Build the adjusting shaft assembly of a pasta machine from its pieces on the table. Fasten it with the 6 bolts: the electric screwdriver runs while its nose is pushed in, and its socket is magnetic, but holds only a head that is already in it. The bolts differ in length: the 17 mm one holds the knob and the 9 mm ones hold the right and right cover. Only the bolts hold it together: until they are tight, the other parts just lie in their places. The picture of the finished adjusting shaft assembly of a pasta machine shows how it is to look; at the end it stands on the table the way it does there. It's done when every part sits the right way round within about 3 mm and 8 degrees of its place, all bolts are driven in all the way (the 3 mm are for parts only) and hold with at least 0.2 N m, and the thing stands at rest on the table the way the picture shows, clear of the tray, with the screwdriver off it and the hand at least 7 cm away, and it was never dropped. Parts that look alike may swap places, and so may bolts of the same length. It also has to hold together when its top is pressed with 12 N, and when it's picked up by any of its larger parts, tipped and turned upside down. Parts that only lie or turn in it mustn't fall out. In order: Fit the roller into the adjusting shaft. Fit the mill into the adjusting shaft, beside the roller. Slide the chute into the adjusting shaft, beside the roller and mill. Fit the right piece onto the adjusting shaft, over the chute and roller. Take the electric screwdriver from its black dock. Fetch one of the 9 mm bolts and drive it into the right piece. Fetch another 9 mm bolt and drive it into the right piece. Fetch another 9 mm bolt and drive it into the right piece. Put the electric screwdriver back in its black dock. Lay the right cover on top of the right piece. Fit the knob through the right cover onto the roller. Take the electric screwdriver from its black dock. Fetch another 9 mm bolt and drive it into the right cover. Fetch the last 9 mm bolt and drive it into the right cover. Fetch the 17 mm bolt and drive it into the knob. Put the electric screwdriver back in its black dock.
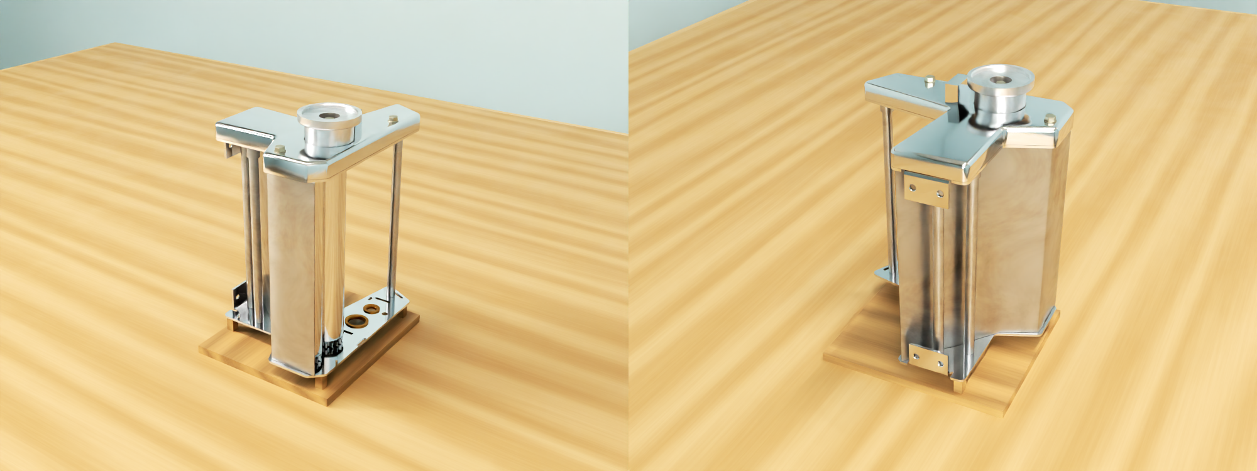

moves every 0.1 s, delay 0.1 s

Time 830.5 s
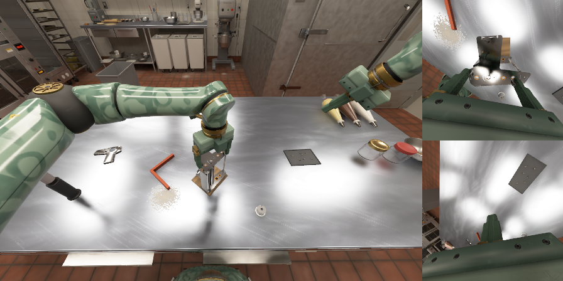C546 R597569349467588535565548440000e630531260 L502597319499600501585500553099e432537304 E500546

hold
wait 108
L500500499
L501502500
L501504500501500500500
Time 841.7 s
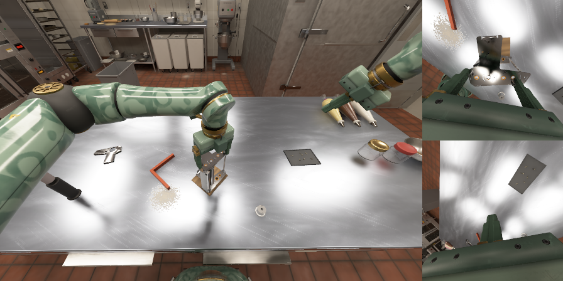C546 R597569349468588535565547440000e630531260 L502598319499600501585500553099e432537304 E500546

L500505500
L500504500
L500503500
L500502499501500501500
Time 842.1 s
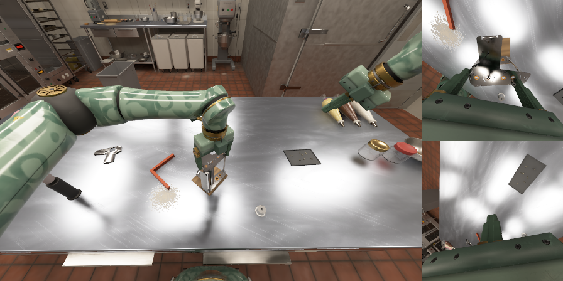C546 R597569349468588535565547440000e630531260 L503600320499600501585500553099e432539304 E500546

L501501499502500502500
L500500500503500503500
L499500500503499504500
L499501499503500504500
